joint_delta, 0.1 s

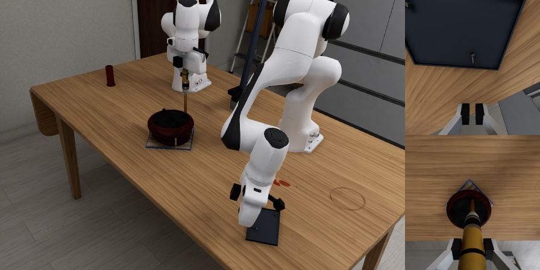R joints 25 -8 26 136 3 50 49, 362 18 272, 3 0 -100, 0 100 0, 29. L joints -32 27 10 127 23 24 -93, 582 557 71, 16 -18 -97, 76 65 0, 8. Camera 1236 1090 859, -57 -63 -53, -75 66 3

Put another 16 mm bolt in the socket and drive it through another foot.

R500501500501501498500471 L500500500500500500500501
